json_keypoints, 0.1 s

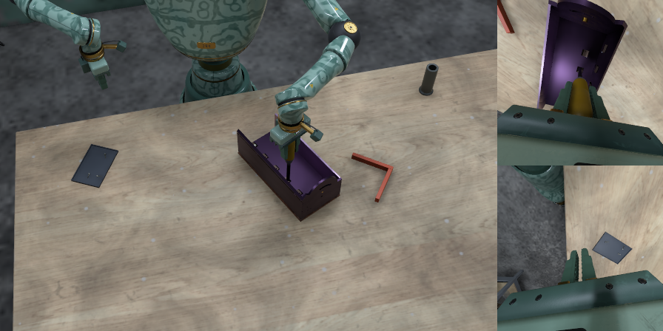R 340 -298 212, 0 1 -100, 87 50 0, 7. L 549 275 172, 0 0 -100, 69 -73 0, 30. Base. Camera 1641 265 1621, -58 -6 -81, -6 100 -3
{"right": {"points": [339.6, -298.2, 331.7, 327.9, -304.5, 211.6, 351.7, -290.8, 211.7]}, "left": {"points": [548.9, 275.3, 291.9, 566.6, 256.8, 172.0, 532.1, 293.5, 171.8]}, "base": [0.0, 0.0, 0.000]}

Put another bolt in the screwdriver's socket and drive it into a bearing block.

{"right": {"points": [339.7, -298.4, 331.6, 327.5, -304.8, 211.6, 352.3, -290.4, 211.7]}, "left": {"points": [548.4, 275.1, 289.4, 555.7, 267.5, 169.5, 542.0, 282.1, 169.4]}, "base": [0.1, -0.2, 0.000]}
